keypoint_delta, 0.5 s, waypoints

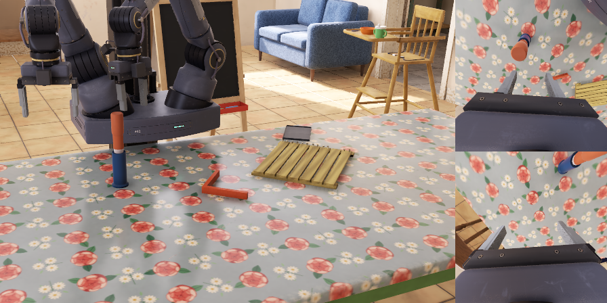R -429 424 1364, 0 100 0, 100 0 9, 110. L -246 441 1508, 6 100 -5, 67 0 74, 60. Base. Camera 1446, 1 36 93, 100 -2 0

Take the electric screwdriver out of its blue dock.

R500500500496500500505500500 L464501491490501508479501519 B500500500
